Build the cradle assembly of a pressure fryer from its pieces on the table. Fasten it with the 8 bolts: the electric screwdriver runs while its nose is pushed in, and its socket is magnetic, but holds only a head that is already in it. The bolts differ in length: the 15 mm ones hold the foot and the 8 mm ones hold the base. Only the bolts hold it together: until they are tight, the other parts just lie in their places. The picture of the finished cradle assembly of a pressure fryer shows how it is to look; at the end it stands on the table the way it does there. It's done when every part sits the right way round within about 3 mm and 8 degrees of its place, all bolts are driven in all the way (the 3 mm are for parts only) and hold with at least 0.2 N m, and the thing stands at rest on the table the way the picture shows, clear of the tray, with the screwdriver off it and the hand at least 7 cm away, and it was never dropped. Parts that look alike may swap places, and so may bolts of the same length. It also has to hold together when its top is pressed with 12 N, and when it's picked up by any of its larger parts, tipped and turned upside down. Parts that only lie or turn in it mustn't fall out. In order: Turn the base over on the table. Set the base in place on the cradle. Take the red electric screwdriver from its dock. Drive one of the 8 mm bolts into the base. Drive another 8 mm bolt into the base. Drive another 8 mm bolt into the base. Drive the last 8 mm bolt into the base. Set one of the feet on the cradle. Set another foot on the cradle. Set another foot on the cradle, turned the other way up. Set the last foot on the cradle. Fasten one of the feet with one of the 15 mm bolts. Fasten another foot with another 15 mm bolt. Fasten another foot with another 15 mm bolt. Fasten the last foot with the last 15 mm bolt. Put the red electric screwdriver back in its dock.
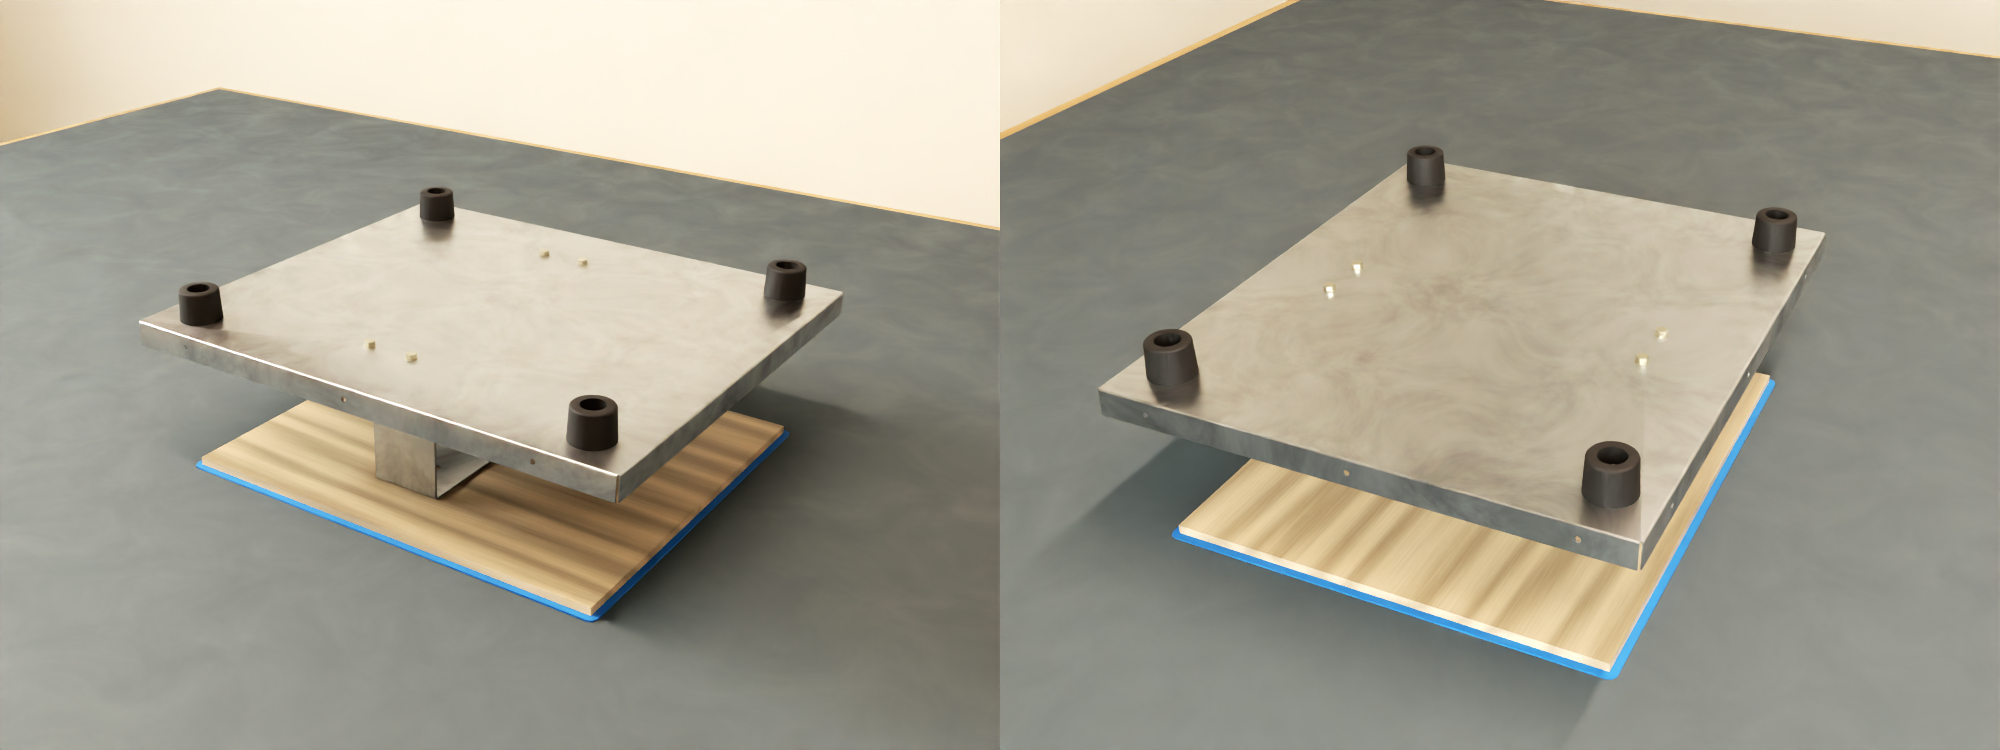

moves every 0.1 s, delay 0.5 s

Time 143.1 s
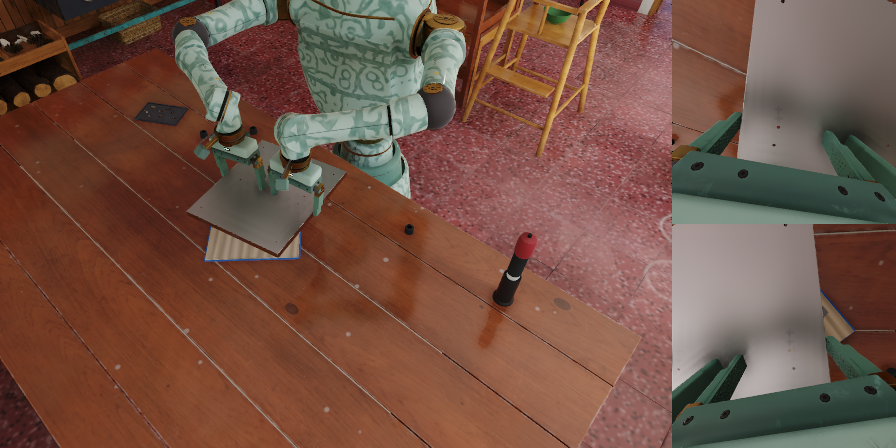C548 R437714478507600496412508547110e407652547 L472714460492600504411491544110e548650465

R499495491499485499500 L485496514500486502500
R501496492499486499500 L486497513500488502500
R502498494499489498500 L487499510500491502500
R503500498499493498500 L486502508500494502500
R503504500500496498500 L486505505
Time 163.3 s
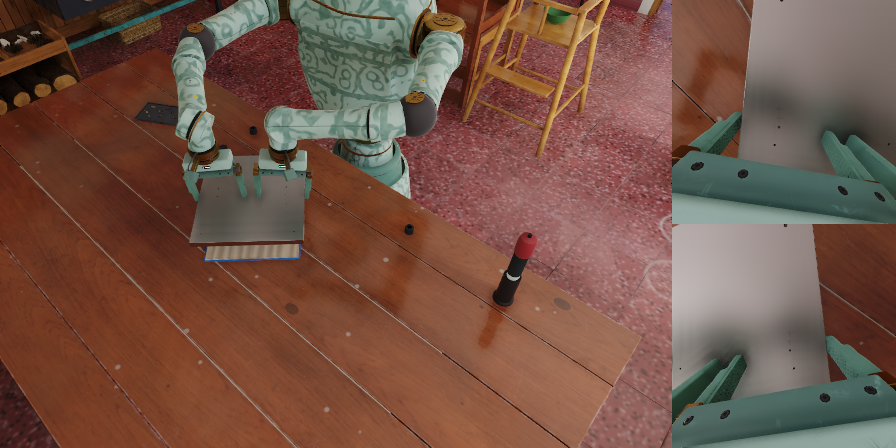C548 R424721472508600499400508499110e411655544 L463721473491600500400491497110e540656467

R497481501 L504482502
R498475501 L504474501
R499471501 L504469501
R499475501 L503473501
R499485501 L501484501
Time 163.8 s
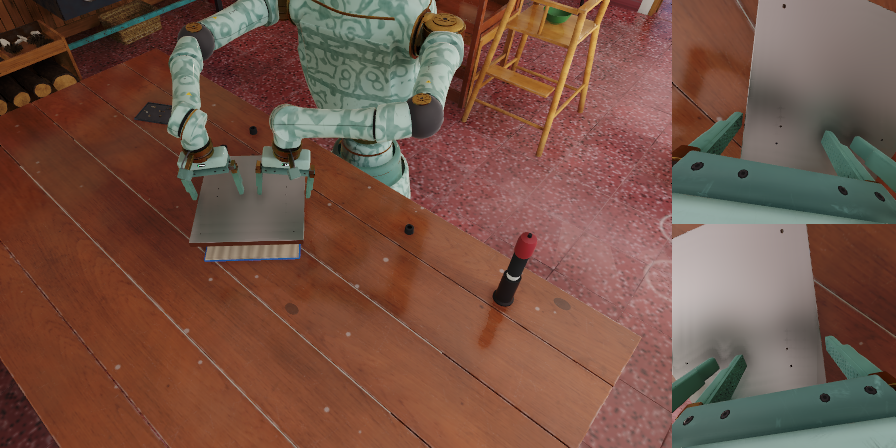C548 R423718472513599499401513499110e410654544 L464719473486599499401486497110e544656466

R499494500 L500493500
hold
hold
hold
hold
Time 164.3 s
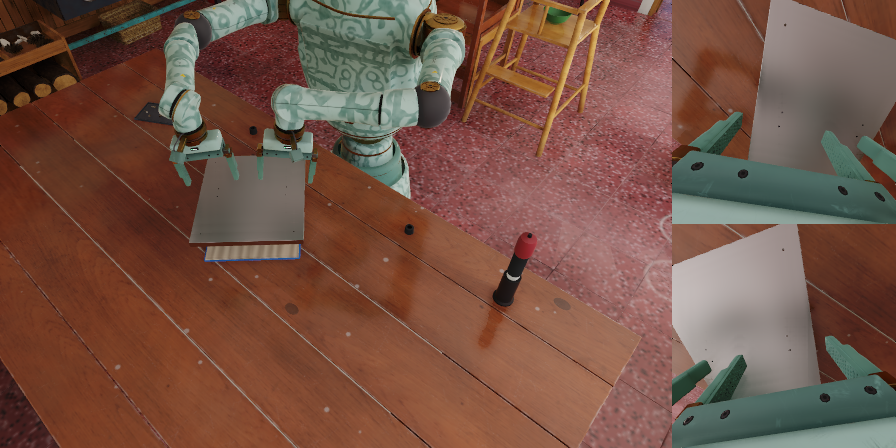C548 R422706472512599498401512499110e409647545 L466706473486599499401486497110e546648465

hold
hold
hold
hold
L500499501
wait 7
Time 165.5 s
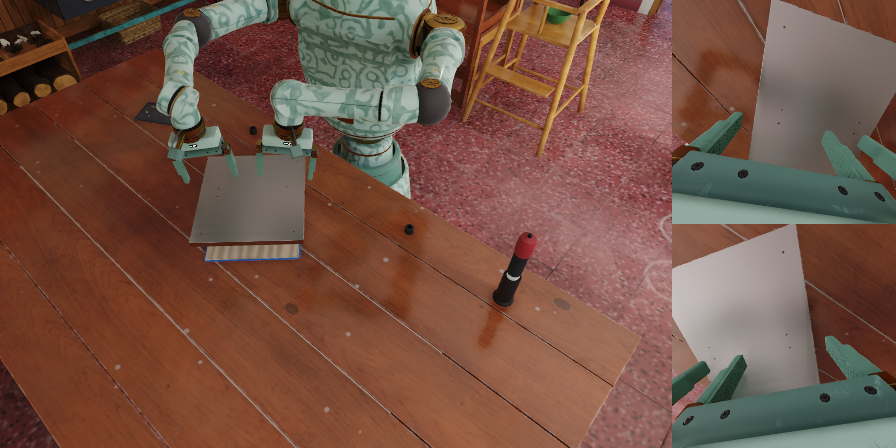C548 R422704472513599499401513499110e410646545 L466704473486599499401486497110e546647466

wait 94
L504498498
L510496495500501500500
L520492491499502500500
L530488487499502499494
L538484483500502499500
L542481481500503499500
L544481481500503498500
L543481480500503498494
L543482479500503498500
L545484478500503498500
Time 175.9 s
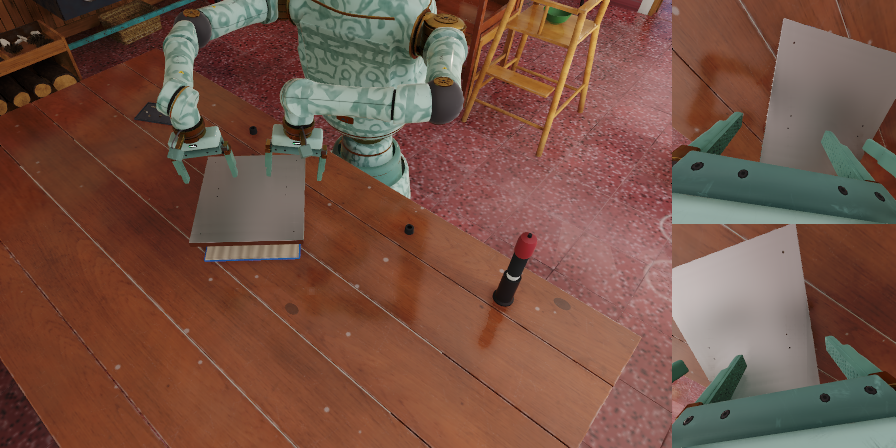C548 R422704472513599499401513499110e410646545 L474701469487599499401487499104e553645464

L546485478500503498500
L545486479500503498494
L544487478500503498500
L544488476500503498500
L545489474500503498500
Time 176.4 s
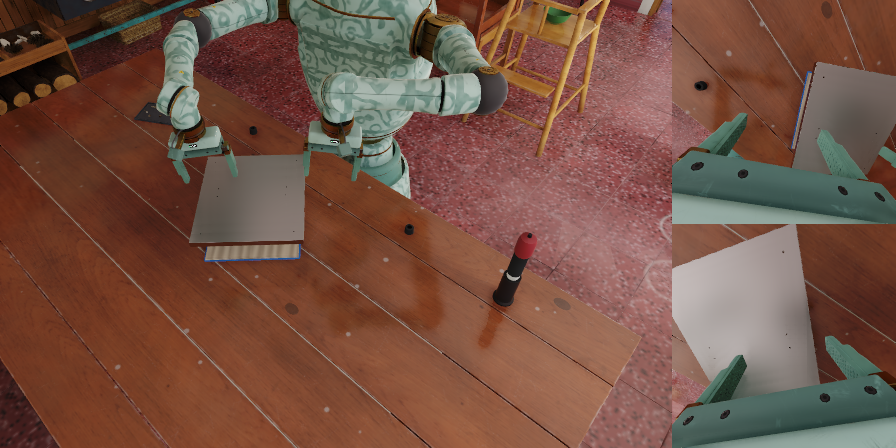C548 R422704472513599499401513499110e410646545 L496692458488599499401489505098e575640465

L546490474499503498495
L548491475499503498500
L548492476500503498500
L548493476500503498500
L549493477500503498494
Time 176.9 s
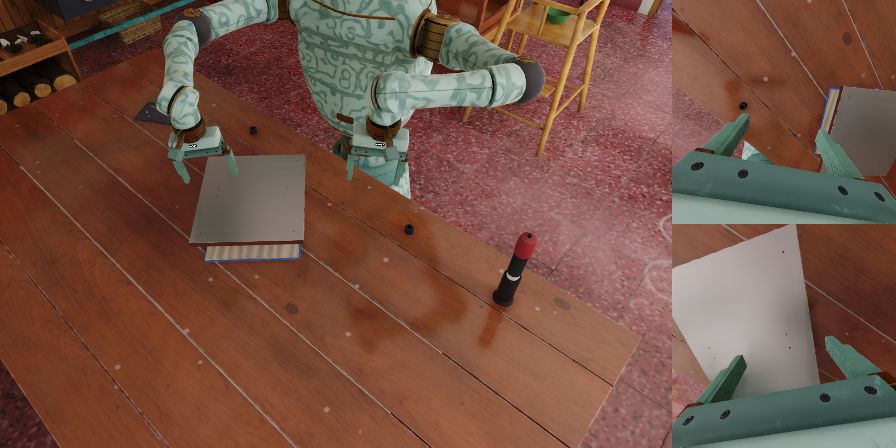C548 R422704472513599499401513499110e410646545 L520685446491600500401491510092e593637470

L549495478499503498500
L549498478499503497500
L548500478500503497500
L548500478500503498491
L548501478499503498500
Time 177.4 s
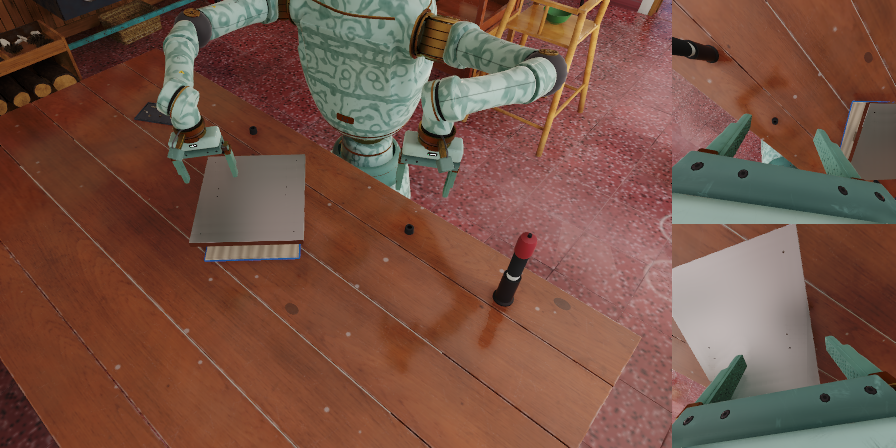C548 R422704472513599499401513499110e410646545 L547680432493600500402494517081e607637477

L548502478499503498500
L545501478500502498500
L541500480500502498500e495494497
Re501501499 L531499484499502498500
L521499489
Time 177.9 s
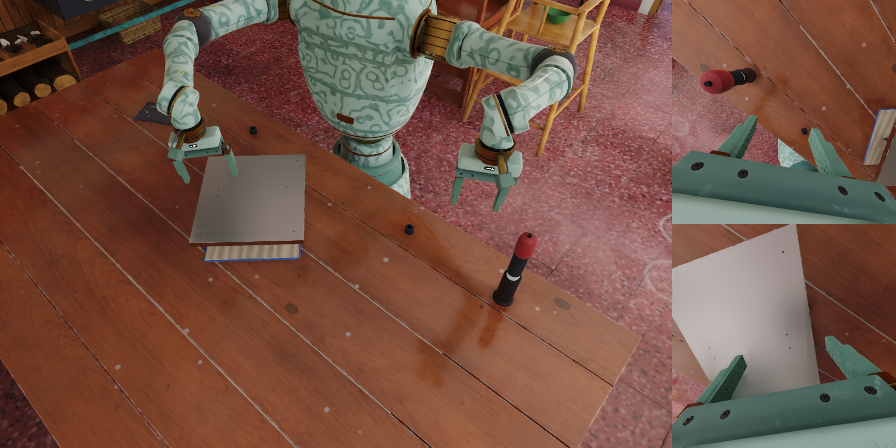C548 R422705472513599499401513499110e410646545 L572680420496600500403496522072e613639481

L511501493
hold
hold
hold
hold
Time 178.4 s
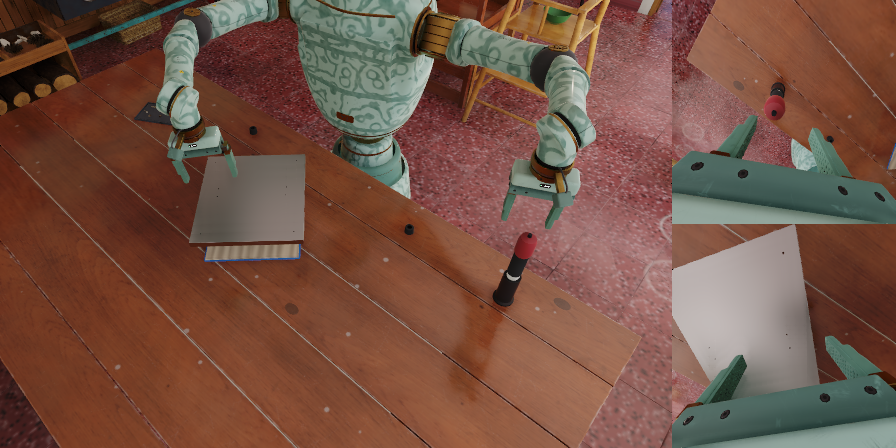C548 R422704472512599498401512499110e410646545 L592681410498600500404498526072e611638479

hold
hold
hold
hold
hold
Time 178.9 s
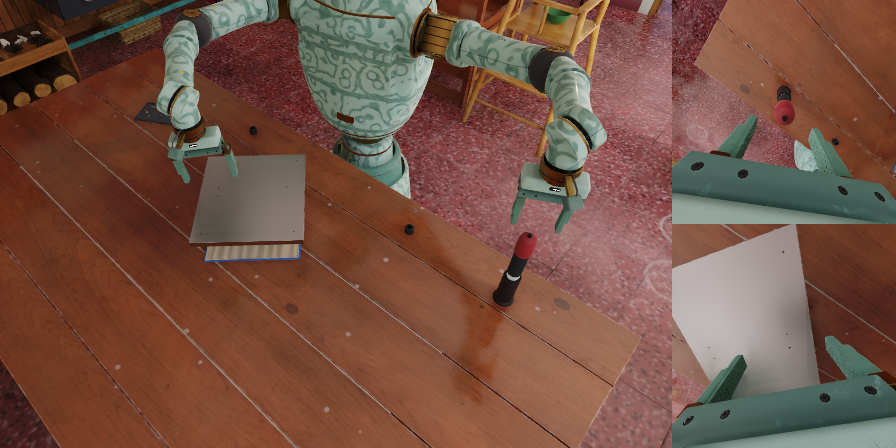C548 R422704472512599499401512499110e410646545 L594681409499600499404499526072e610637479

hold
hold
L500499500500501500500
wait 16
L500500501
L500506502
L500513502
L499520501
L498526500500500500490
L499532499
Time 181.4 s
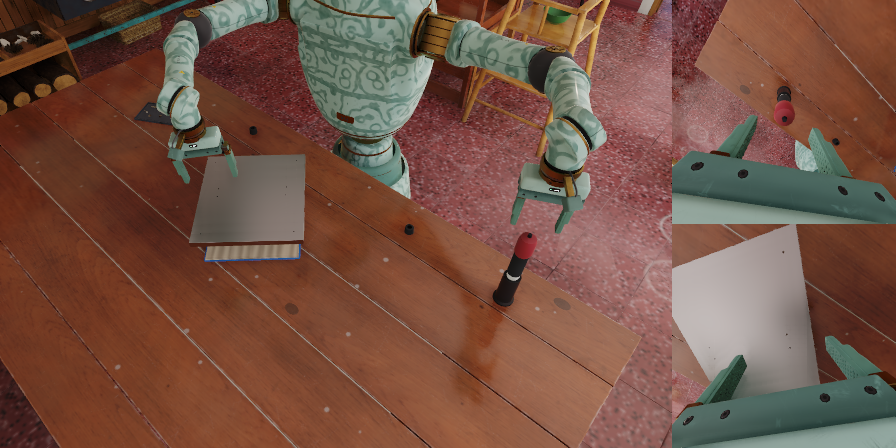C548 R422704472513599499401512499110e410646545 L594681409499600499404499527072e610637479

L501535499
L502531500
L501525500
L501519500
L501514500
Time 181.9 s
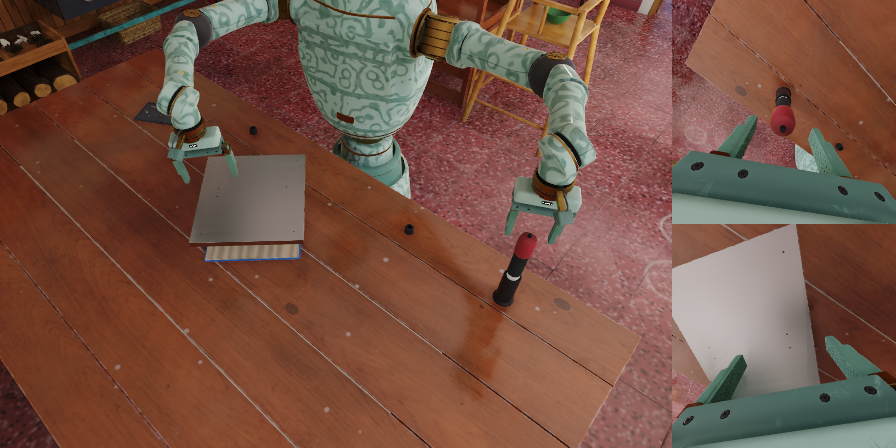C548 R422704472513599499401512499110e410646545 L593691409499600500404499527062e611641479

L501507500
L500502500
hold
L500499501500500500460
L500499501500500500460
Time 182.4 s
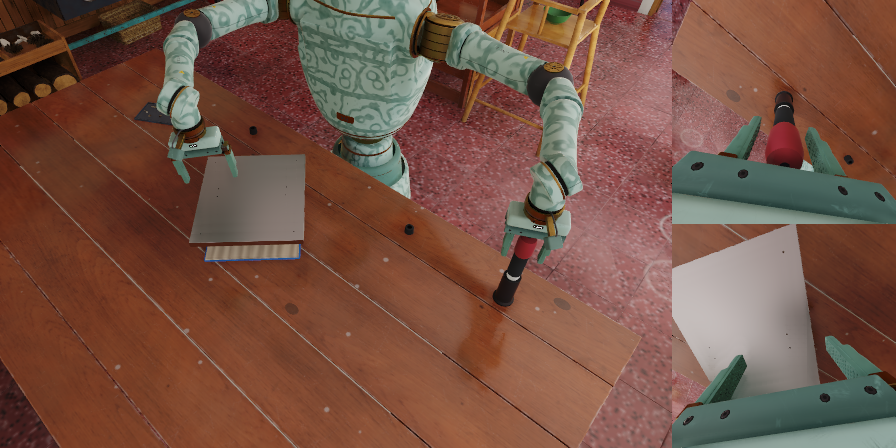C548 R422704472513599499401512499110e410646545 L594705408499600500404499527062e612646479

L500499501500500500460
L501500500500500500462
hold
hold
hold
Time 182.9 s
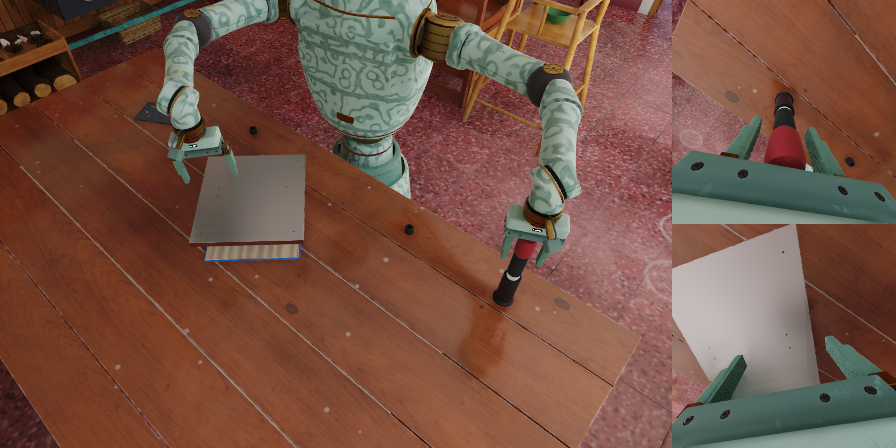C548 R422704472513599499401512499110e410646545 L594707408499600500404499527044e612647479

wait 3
L500499501
L500495501
L499489500
L499482500e499491500
L498476500
L498468501
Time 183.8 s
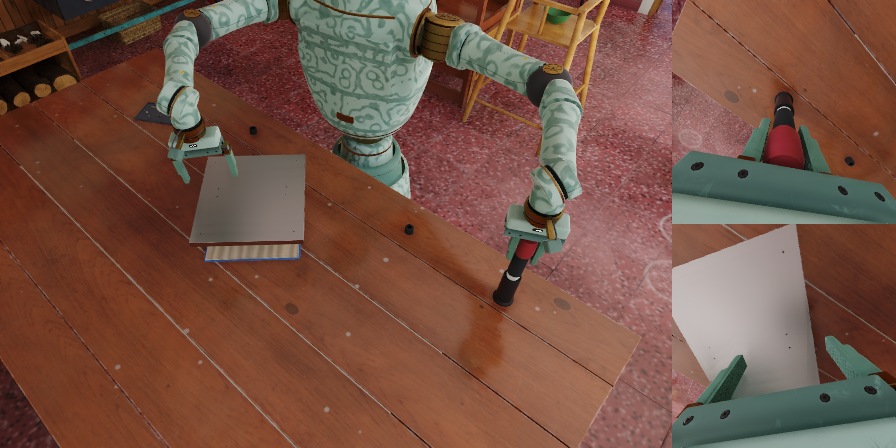C548 R422704472513599499401513499110e410646545 L594706408499600500404499527038e612647479

L498462502
L499459502
L499458501
L500459500
L500462500
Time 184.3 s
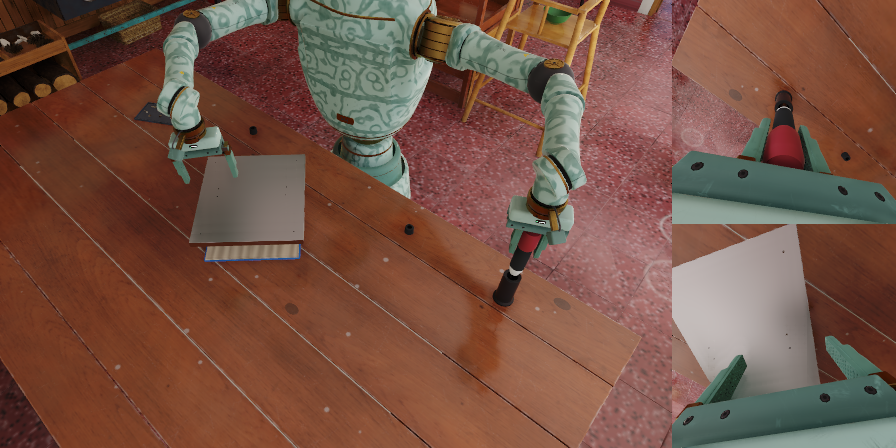C548 R422705472513599499401512499110e409646545 L593697408499600500404499527038e611643479

L501471501
L501481501
L500491501
hold
hold
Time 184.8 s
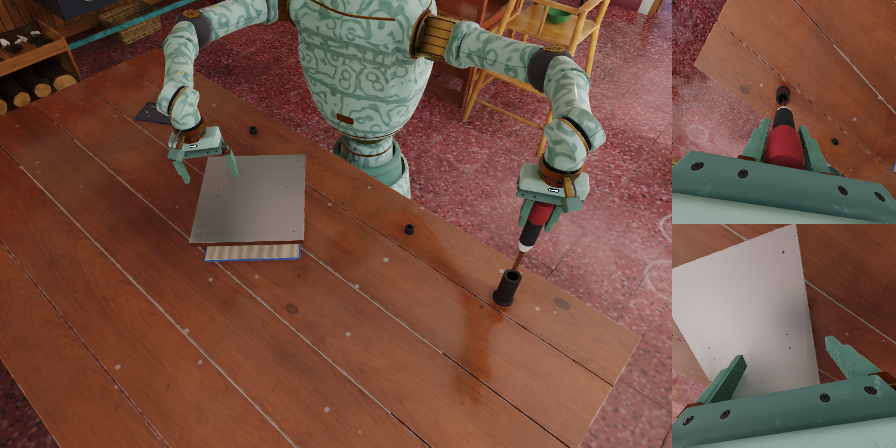C548 R422704472513599499401512499110e409646545 L593677408499600500404499527038e608635478

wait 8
B498496494
B495487480
B491477464
B487468450
B484462440
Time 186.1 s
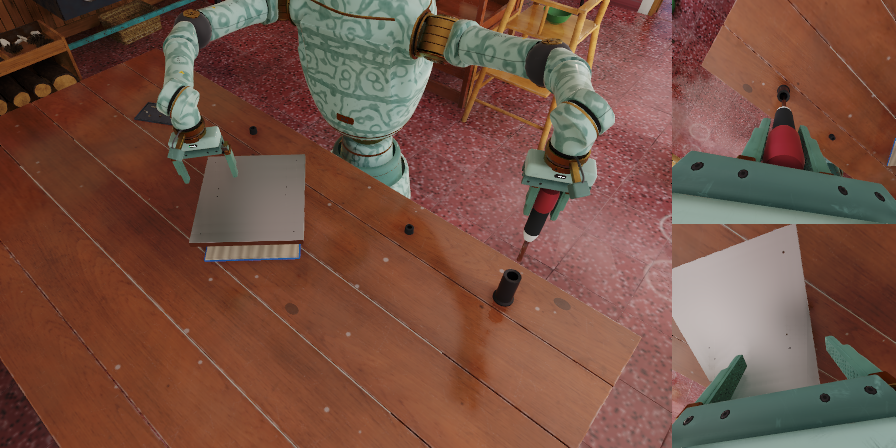C548 R422704472512599499401512499110e409646545 L593672408499600500404499527038e607633478

B481458433
B480455429
B480456429
B482459435
B485465445
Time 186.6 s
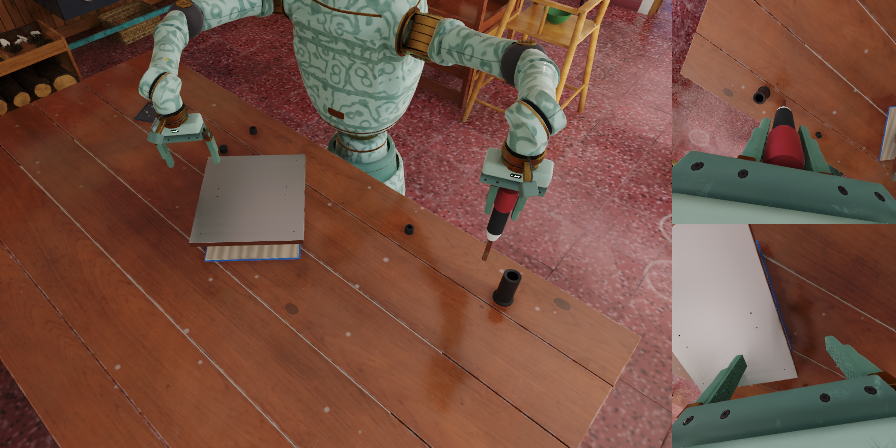C548 R401705494512599497401512510110e396646573 L564672411499600500408499538038e582633479

B489473458
L502499499 B493484474
hold
hold
hold
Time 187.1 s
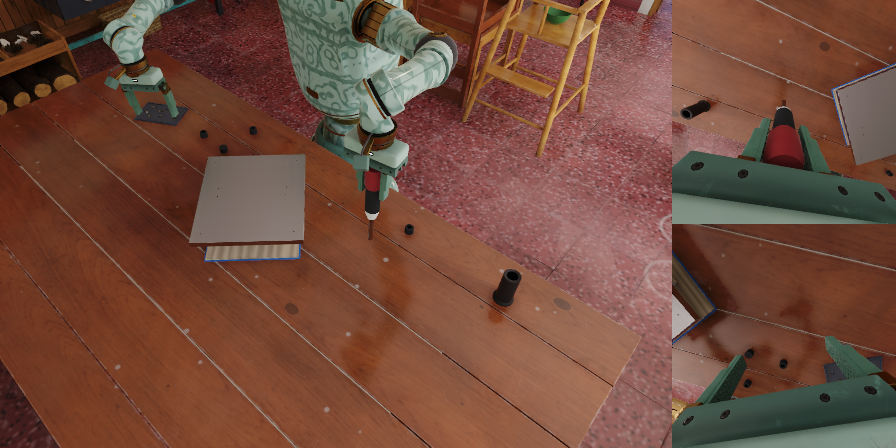C548 R368705548511599494407513534110e382646625 L506672428499600500420500560038e541633489

hold
hold
hold
hold
hold
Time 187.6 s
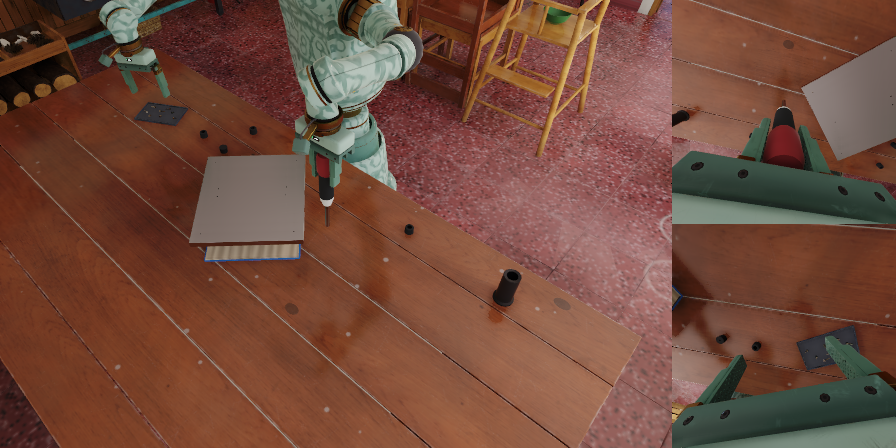C548 R362704563511599494409513540110e382647635 L492672434499600500424499565038e533633492

hold
hold
hold
hold
hold
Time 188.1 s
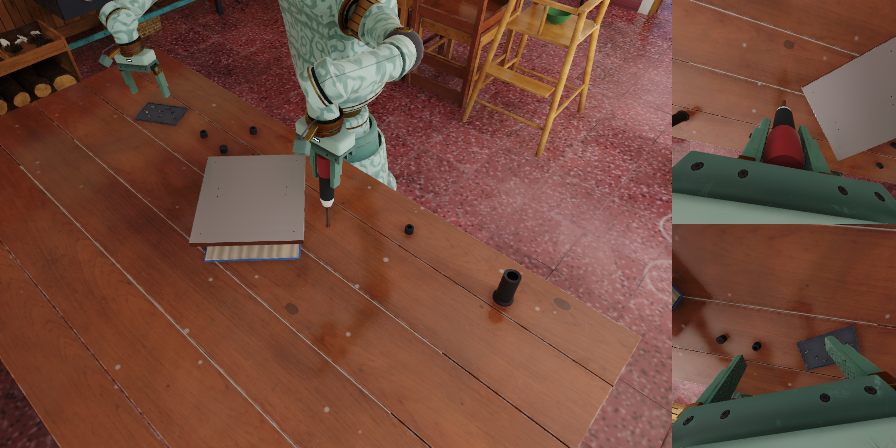C548 R362704563511599494409512540110e382646635 L492672434499600500424499565038e533633492

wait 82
R500499501500500500492
R501499506500501500500 L501494501
R501499512501502501475 L501490501
R501500525501504502500 L501484502
R502503537502506503471 L500481502
R503510545503508503500 L496479508
R504520547503509503471 L490479515
R505530544503509504500 L482483526
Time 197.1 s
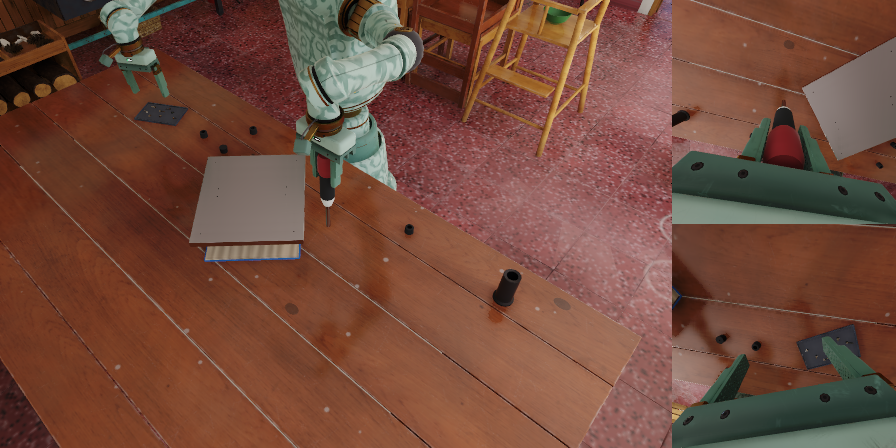C548 R362704565510599494410512541077e381646637 L492671434499600500424499565038e533632492

R504536539503509504490 L474490538
R503537529503507503500 L470493544
R502536519502505502500 L469492544
R501536512 L468491545
R500535508 L468491547
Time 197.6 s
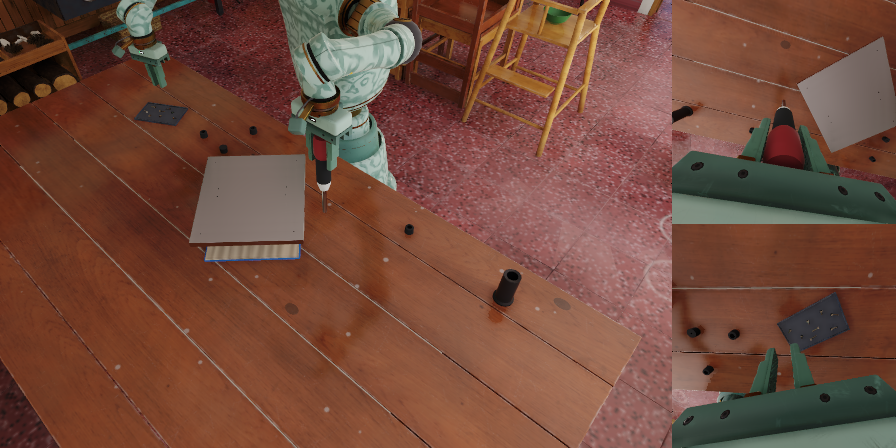C548 R364712587503600497416504554019e375648659 L488662440499600500424500565038e533628493

R500529504 L467491547
R500521501 L467491546
R500511500 L467492545
L468493545
R500500501 L469495546
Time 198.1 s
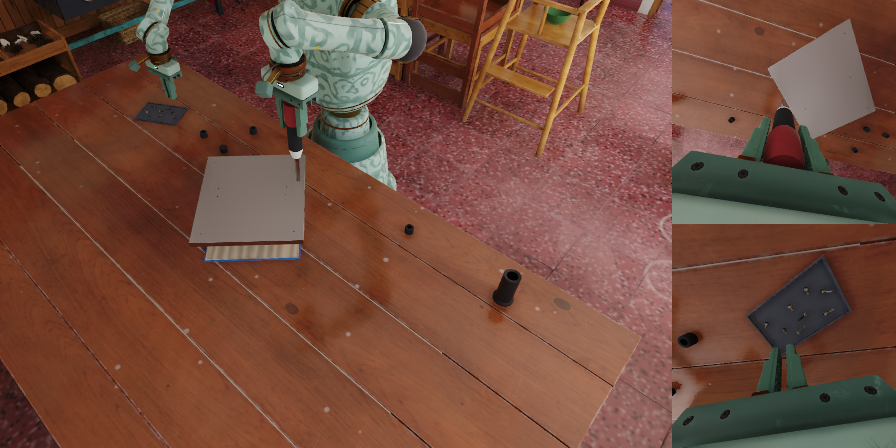C548 R364730596500600500421500561009e375656666 L474658460499600500424500565038e534627494

L470497547
L471499547
L471499547
L470500547
L468500547
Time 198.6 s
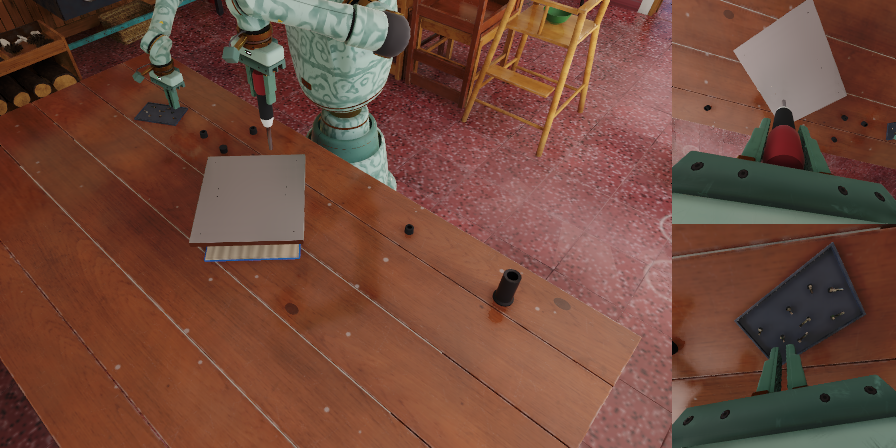C548 R364738596499600500420500561009e375661665 L456655484499600500424500565038e526624494

L468501546
L469501545
L469500545
L469499546
L468498546
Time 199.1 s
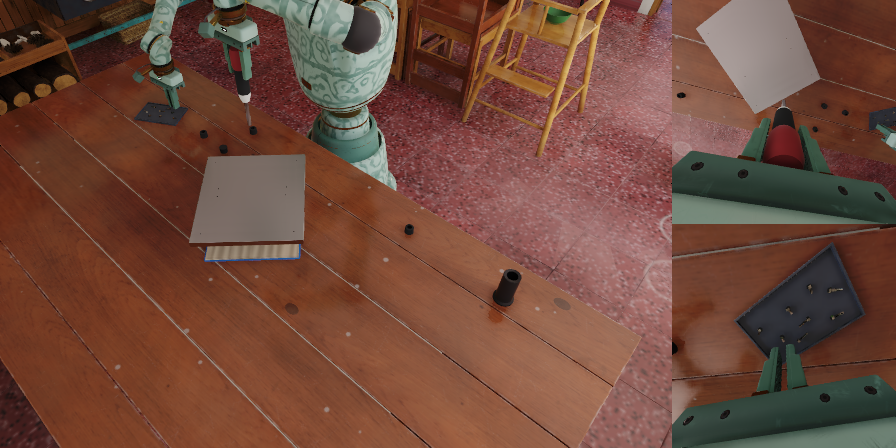C548 R364738596499600500420500561009e375661665 L439655511499600500424500565038e506622496

L468499547
L468500547
L468500546
L469500544
L471500541
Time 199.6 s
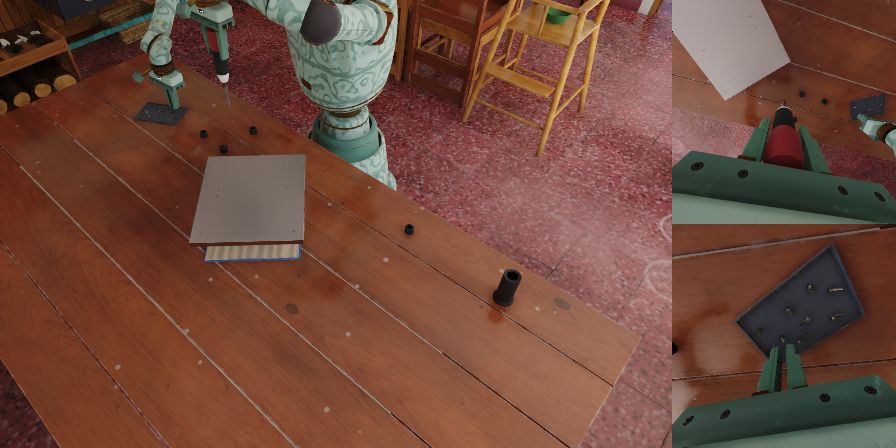C548 R364738596499600500420500561009e375661665 L422656535500600500424500565038e485621505

L478499531
L486499520
L493499511
L497499504
hold
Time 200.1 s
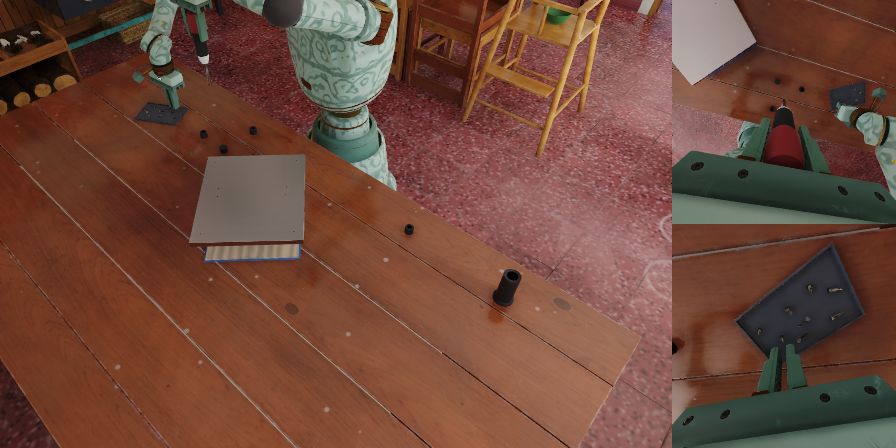C548 R364738597499600500420500561009e375661665 L406656558500600500424500565038e466620522

hold
hold
hold
hold
hold
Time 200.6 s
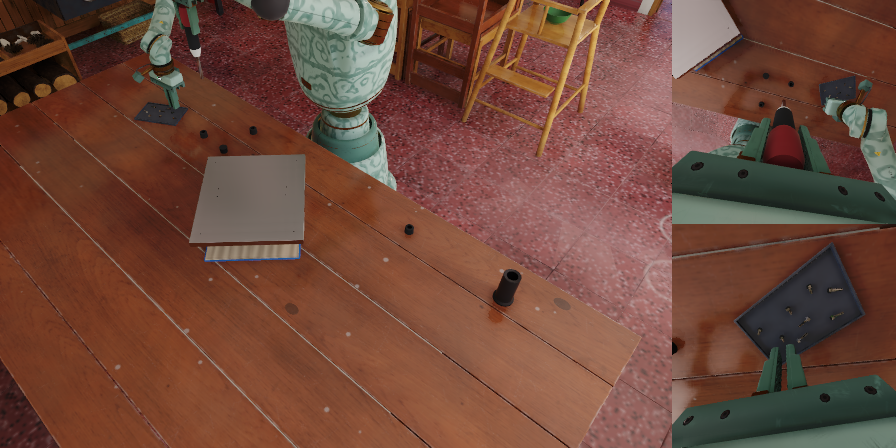C548 R364738597499600500420500561009e375661665 L402657564499600500424499565038e462620527

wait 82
R501501500
R500504499
R499506499
R499506499
R500506499
R500505500
R500504500
hold
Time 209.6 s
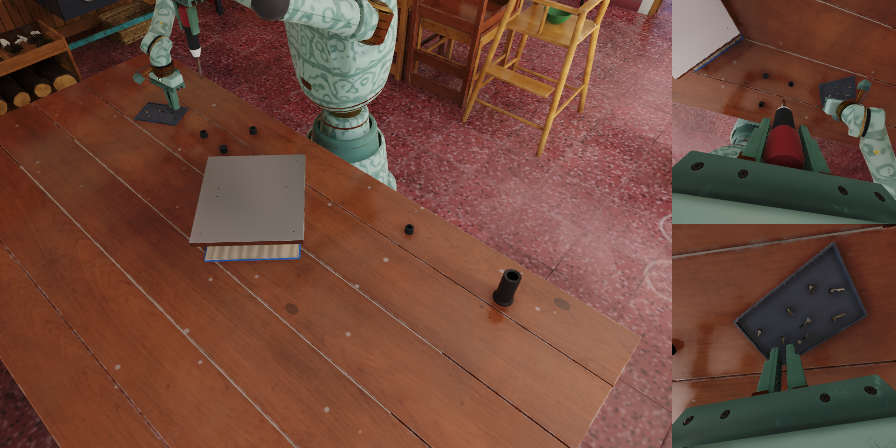C548 R364739596500600500420500561009e375662665 L402657564499600500424499565038e462620527

hold
hold
hold
hold
hold
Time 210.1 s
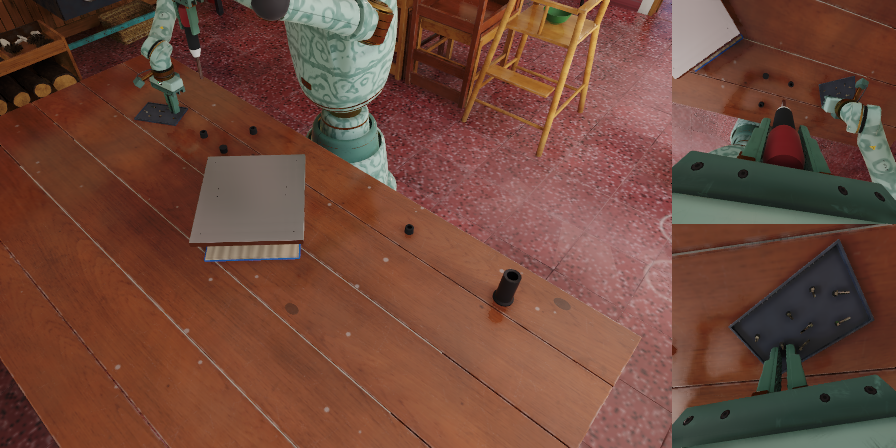C548 R364742596500600500420500561009e375664664 L402657564499600500424499565038e462620527

R500500500
R500501500
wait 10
R501500501
R501500502500500500497
R502500502
R502500501500500500497
hold
hold
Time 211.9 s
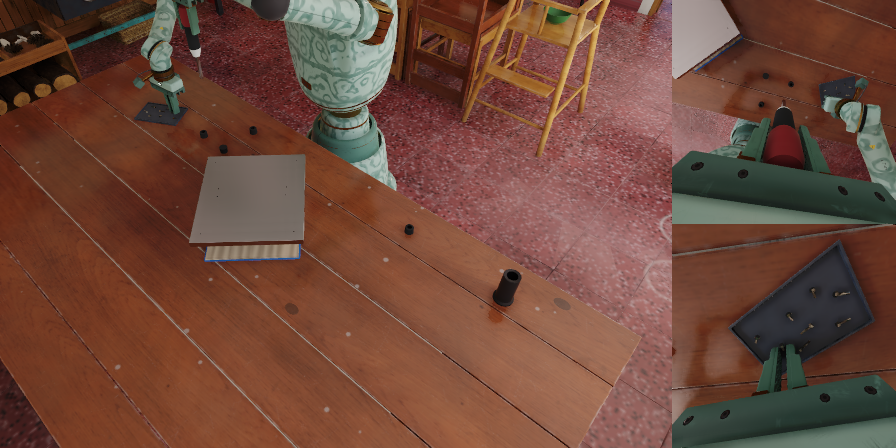C548 R363743596499600500420500561009e376664664 L402657564499600500424499565038e462620527

R501500500500500500507
hold
hold
hold
R501496500
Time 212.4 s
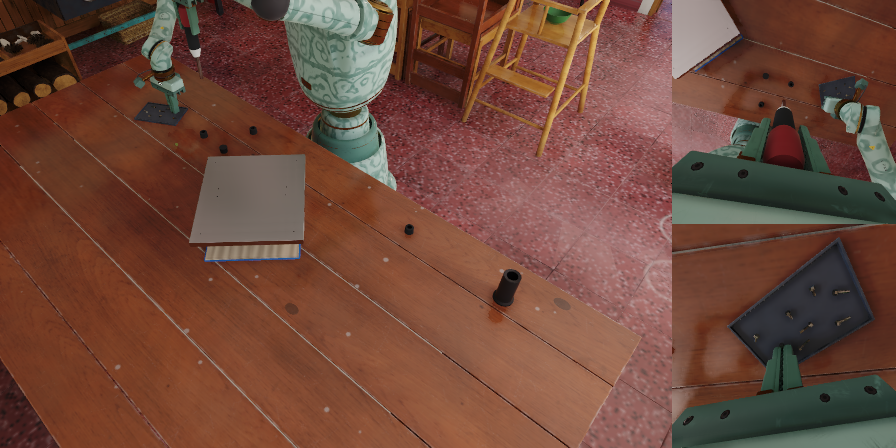C548 R364743596499600500420499561002e376664664 L402657564499600500424499565038e462620527

R501491500
R502485498497496497500
R506481496493490493500
R509476493488482489500
R512471489483476486500
R513467487478473485500
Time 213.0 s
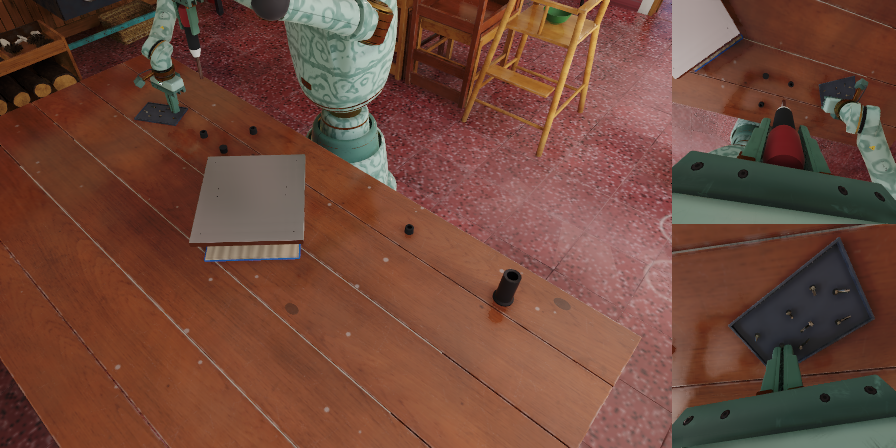C548 R364742596499600500420499561002e375664664 L402657564499600500424499565038e462620527

R513466487475473486500
R512465488473474487500
R512464489472475489500
R514464489469476491500
R516466490468478492500
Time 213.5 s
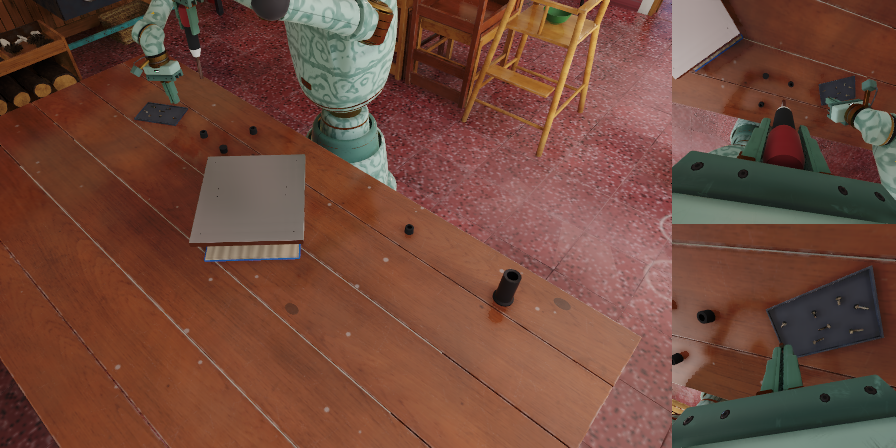C548 R368730592519597483409524533002e375661670 L402657564499600500424499565038e462620527

R519469486466479493500
R522473481465482494500
R524480477464485495500
R525488476462487496500
R525493475466490497500
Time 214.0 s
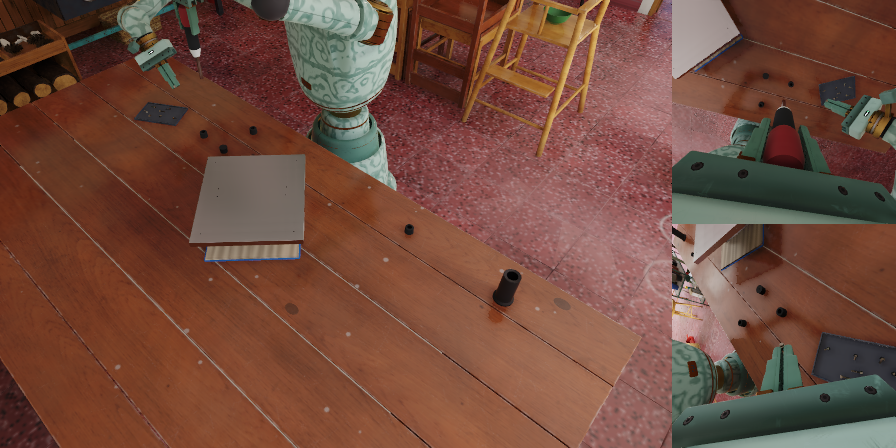C548 R376710585553570453415542467002e376665677 L402657564499600500424499565038e462620527

R526495476474494498500
R528496475483497499500
R529497475
R525498479
R519499485
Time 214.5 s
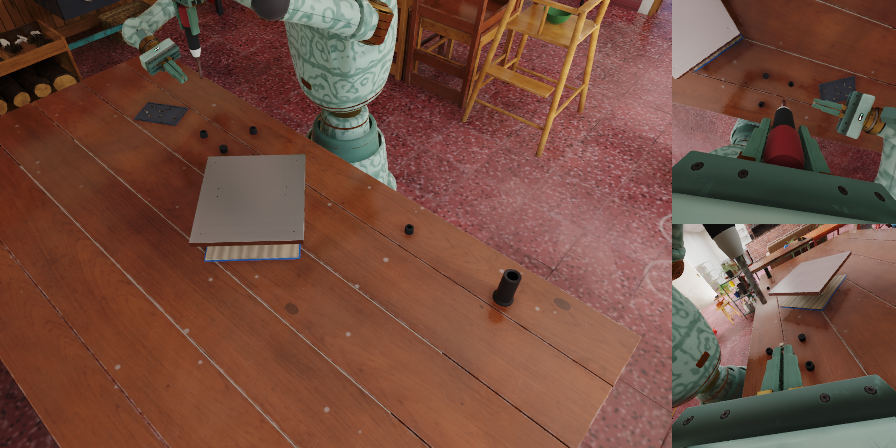C548 R386701575571533438431515429002e379676675 L402657564499600500424499565038e462620527

R512499492
hold
hold
hold
hold
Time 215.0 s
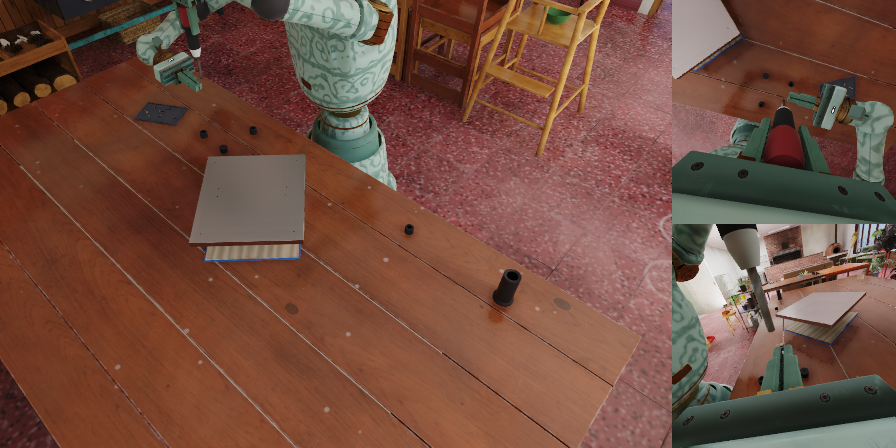C548 R400699563574519436435501424002e382685667 L402657564499600500424499565038e462620527

R501500500
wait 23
L501501499
L500504497
L498505496
L498505496
R500498501 L499504498
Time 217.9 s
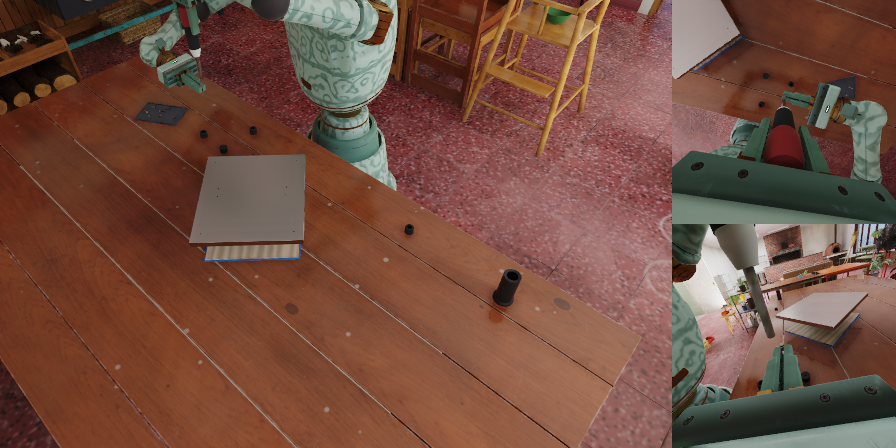C548 R402699562574520436434501425002e382686666 L402657564499600500424499565038e462620527

L500502499
R501499500 L500501500
L500501500
L500502501
L501502501
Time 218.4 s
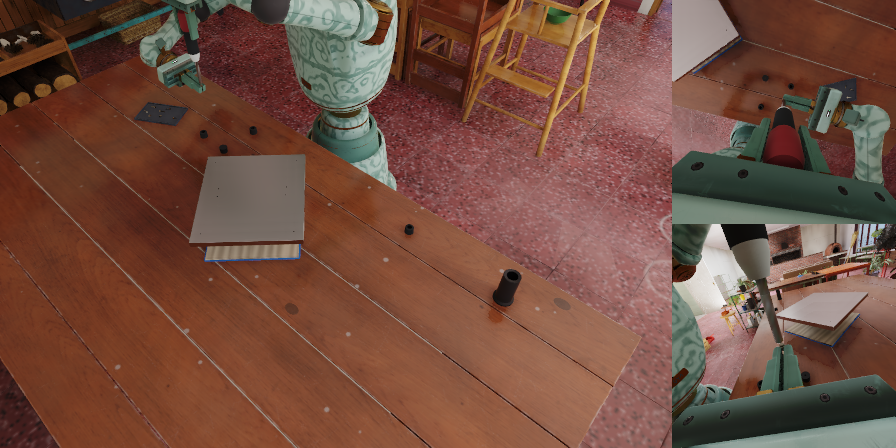C548 R402699562574520436434501425002e382686666 L401660562499600500424499565038e462622526

L501502501
L502502501
L501503500
R501497501499500499507 L500503500
R501497500498500498500 L500503500
